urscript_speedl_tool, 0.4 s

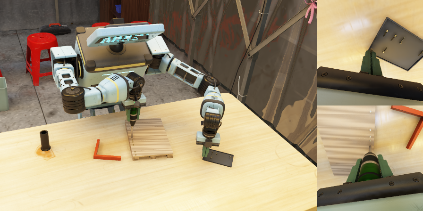R -43 996 1432, 0 100 0, -90 0 -43, 38. L 327 1115 1330, 0 100 -1, 100 0 -4, 2. Base. Camera 1150, 5 54 84, 100 -9 0

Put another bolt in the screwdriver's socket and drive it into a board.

speedl(in_tool([0.000, 0.000, 0.000, 0.00, 0.00, 0.00]), a=5) # right
rq_move(254) # right
speedl(in_tool([-0.059, -0.162, -0.023, 0.31, 0.00, -1.50]), a=5) # left
rq_move(255) # left
set_base([0.000, 0.000, 0.000])
